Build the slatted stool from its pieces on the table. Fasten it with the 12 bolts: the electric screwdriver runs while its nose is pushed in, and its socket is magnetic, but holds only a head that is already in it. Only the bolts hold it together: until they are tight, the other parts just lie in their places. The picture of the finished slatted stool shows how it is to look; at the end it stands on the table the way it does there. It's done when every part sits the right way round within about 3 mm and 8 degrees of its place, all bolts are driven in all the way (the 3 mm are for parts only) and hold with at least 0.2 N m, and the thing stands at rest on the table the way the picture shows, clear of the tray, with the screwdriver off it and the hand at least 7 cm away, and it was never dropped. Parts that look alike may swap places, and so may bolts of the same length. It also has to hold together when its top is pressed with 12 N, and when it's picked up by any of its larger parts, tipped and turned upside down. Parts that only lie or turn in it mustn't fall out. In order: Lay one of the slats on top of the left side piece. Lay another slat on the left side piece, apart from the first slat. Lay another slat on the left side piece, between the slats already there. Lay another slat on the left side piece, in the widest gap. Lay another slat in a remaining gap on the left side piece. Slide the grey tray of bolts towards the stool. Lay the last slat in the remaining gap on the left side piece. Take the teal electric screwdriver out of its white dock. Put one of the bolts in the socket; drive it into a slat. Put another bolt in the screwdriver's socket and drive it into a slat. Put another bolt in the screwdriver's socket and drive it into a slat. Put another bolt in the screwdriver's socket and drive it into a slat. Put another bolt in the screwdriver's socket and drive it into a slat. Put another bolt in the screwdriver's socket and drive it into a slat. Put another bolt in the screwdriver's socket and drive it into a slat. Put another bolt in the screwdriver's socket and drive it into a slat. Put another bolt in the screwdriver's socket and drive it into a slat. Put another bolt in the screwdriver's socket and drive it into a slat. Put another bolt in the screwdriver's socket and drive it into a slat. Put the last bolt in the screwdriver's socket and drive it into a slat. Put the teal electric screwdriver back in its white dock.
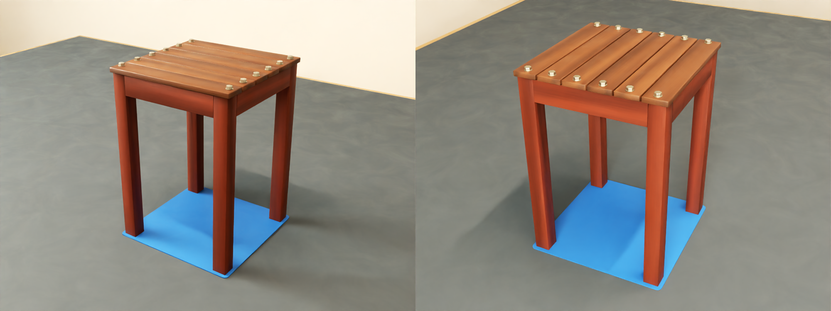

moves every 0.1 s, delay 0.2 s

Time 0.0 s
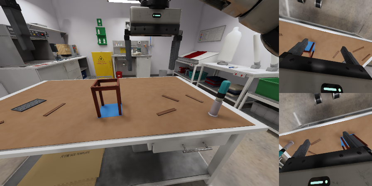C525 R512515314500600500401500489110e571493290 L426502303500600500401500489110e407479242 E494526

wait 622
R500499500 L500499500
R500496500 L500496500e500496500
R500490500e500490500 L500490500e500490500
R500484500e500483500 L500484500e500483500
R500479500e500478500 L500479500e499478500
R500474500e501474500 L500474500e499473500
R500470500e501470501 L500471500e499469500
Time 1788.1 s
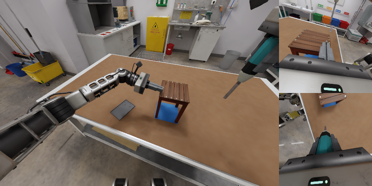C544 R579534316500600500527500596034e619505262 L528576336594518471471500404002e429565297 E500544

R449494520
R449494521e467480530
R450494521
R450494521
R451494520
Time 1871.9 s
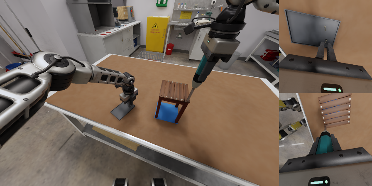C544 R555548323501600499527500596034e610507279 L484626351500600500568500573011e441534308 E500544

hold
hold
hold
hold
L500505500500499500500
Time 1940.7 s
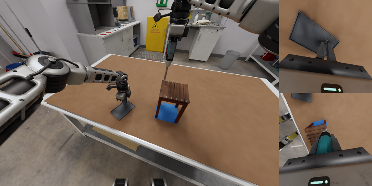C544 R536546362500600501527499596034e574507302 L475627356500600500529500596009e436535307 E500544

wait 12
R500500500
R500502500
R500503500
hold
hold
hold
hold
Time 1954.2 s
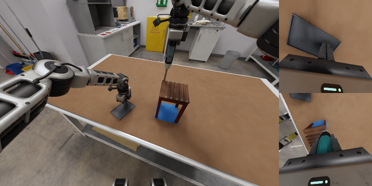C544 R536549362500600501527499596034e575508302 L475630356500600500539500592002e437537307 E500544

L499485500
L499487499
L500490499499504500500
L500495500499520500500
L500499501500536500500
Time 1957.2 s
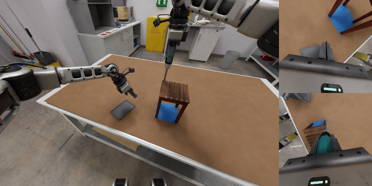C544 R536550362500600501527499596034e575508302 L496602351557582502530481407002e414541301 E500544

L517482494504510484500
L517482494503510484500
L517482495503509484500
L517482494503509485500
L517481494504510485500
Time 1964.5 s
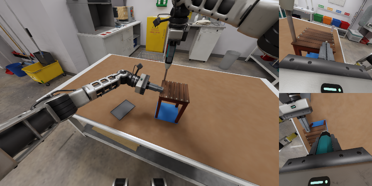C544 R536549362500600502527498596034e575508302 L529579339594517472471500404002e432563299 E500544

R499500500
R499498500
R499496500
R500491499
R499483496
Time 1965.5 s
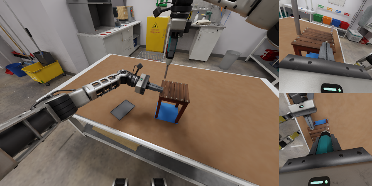C544 R534540355500600501527499596034e577504299 L529579339594517471471500404002e432563299 E500544

R491499467
R493500474
R495501483
R497502491
R498503496 L500503500
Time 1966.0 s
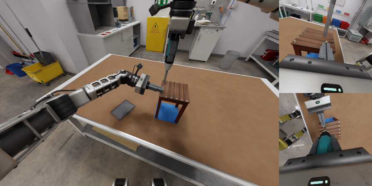C544 R529539340500600501527499596034e584502296 L529579339594517471471500404002e432563299 E500544

R499503499
R500502500 L500502500
R501501501
hold
hold
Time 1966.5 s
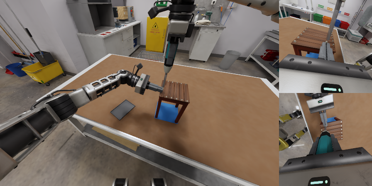C544 R529541339500600500527500596034e585503296 L529579339594517471471500404002e432563299 E500544

R500499500
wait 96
R500500500
R500501499
R500502499501500500500
hold
hold
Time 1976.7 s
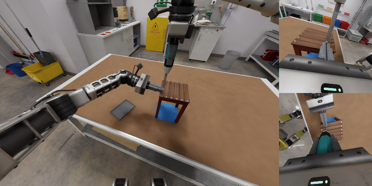C544 R529542339500600501527499596034e585504296 L529579339594517471471500404002e432563299 E500544

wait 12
R500501500
R500503500
R500506500
R500507500
R500507500
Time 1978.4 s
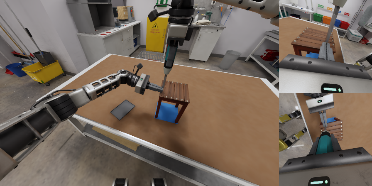C544 R529543339500600501527499596034e586504296 L529579339594517471471500404002e432563299 E500544

hold
hold
hold
hold
hold
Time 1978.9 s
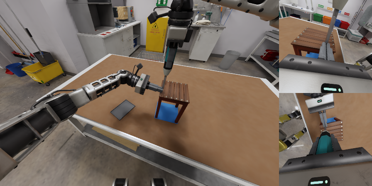C544 R529544339500600502527499596034e586505296 L529579339594517471471500404002e432563299 E500544

R500502500
R500500500
R500499500
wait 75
L500503500500500500515
L500503500500500500506
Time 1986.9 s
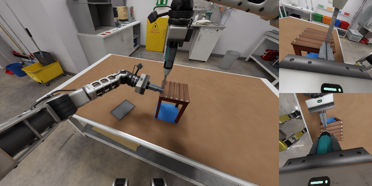C544 R529543339500600501527499596034e586504296 L529579339594517471471500404002e432563299 E500544

hold
hold
R500499500
hold
L500503501500500501497
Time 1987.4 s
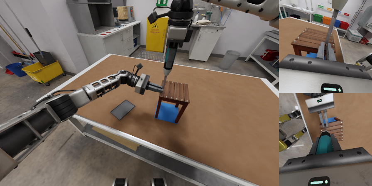C544 R529544338500600501527499596034e586504296 L529579339594516471471500404009e432563299 E500544

L500503501500500501506
hold
hold
hold
hold
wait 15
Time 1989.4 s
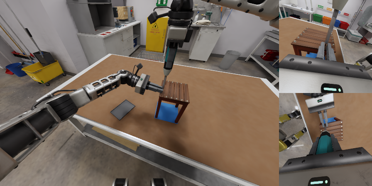C544 R529544339500600501527498596034e586504296 L529579339594516471471500404007e432563299 E500544

hold
hold
hold
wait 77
L499503500500500501515
L499503500500500501506
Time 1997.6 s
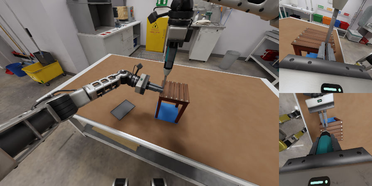C544 R529544339501600502527498596034e586504296 L529579339594516471471500404007e432563299 E500544

hold
hold
hold
R500497500
R500496500
R500495500
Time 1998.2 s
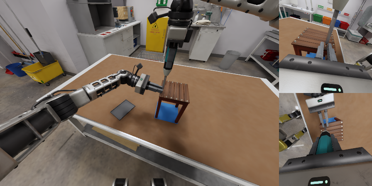C544 R529544338500600501527499596034e586504296 L529579339594516471471500404013e432563299 E500544

R500495500
R500493500
R500492501
R500492500
R499493497
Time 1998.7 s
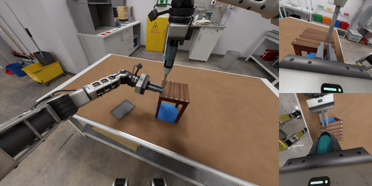C544 R529541338500600501527499596034e585503296 L529579339594516471471500404013e432563299 E500544

R498495492
R497498487499500500500
R497501485
R497502486
R498503490
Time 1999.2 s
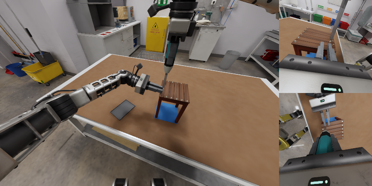C544 R528539334500600500527500596034e586503295 L529579339594516471471500404013e432563299 E500544

R499503495
R500503499 L500503500
hold
hold
hold
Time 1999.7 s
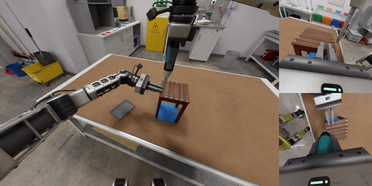C544 R527541331500600500527500596034e588503295 L529579339594516471471500404013e432563299 E500544

hold
hold
hold
hold
hold
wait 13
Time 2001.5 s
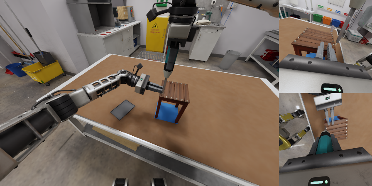C544 R527541331500600500527500596034e588503295 L529579339594516471471500404013e432563299 E500544

hold
hold
hold
hold
hold
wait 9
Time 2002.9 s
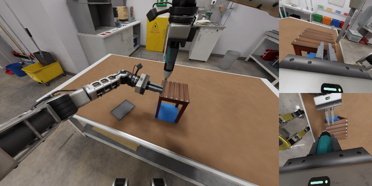C544 R527541331500600500527500596034e588503295 L529579339594516471471500404013e432563299 E500544

hold
hold
hold
hold
hold
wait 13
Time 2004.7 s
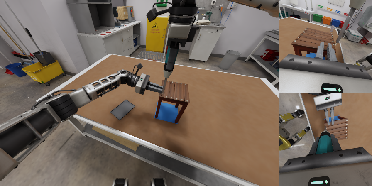C544 R527541331500600500527500596034e588503295 L529579339594516471471500404013e432563299 E500544

hold
hold
hold
hold
hold
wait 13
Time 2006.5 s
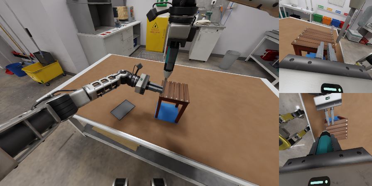C544 R527541331500600500527500596034e588503295 L529579339594516471471500404013e432563299 E500544

hold
hold
hold
hold
hold
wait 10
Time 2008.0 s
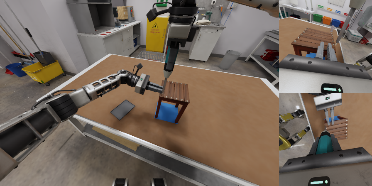C544 R527541331500600500527500596034e588503295 L529579339594516471471500404013e432563299 E500544

hold
hold
hold
hold
hold
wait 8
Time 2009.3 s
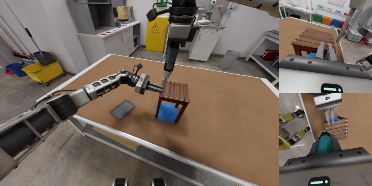C544 R527541331500600500527500596034e588503295 L529579339594516471471500404013e432563299 E500544

hold
hold
hold
hold
hold
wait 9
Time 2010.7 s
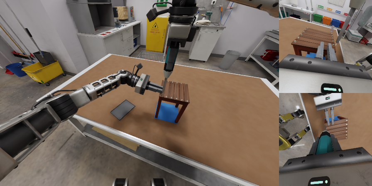C544 R527541331500600500527500596034e588503295 L529579339594516471471500404013e432563299 E500544

hold
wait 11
R500500500
R499501500
R499503500
R499503501
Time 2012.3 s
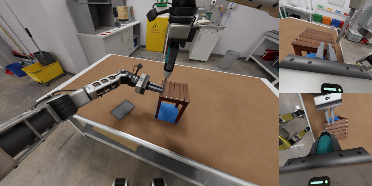C544 R527542331500600500527500596034e588503295 L529579339594516471471500404013e432563299 E500544

R499503501
R499503500
R499502500
R500501501
R500501500
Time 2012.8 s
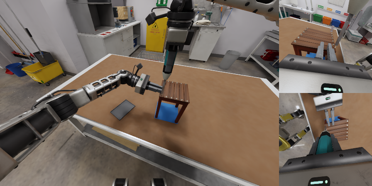C544 R527544331500600500527500596034e588504295 L529579339594516471471500404013e432563299 E500544

hold
R500500500
hold
hold
hold
hold
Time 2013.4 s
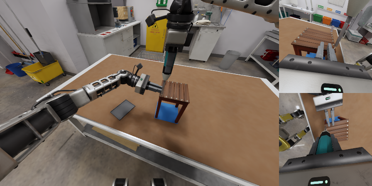C544 R527545331500600500527500596034e588505296 L529579339594516471471500404013e432563299 E500544

hold
hold
hold
hold
hold
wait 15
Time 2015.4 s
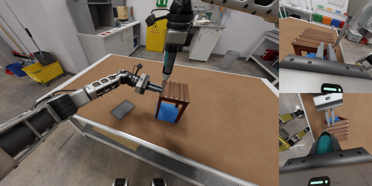C544 R527545331500600500527500596034e588505296 L529579339594516471471500404013e432563299 E500544

hold
hold
hold
hold
hold
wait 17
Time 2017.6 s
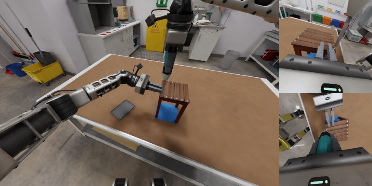C544 R527545331500600500527500596034e588505296 L529579339594516471471500404013e432563299 E500544

hold
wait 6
R499500499
R499501499501500499500e499504502
hold
hold
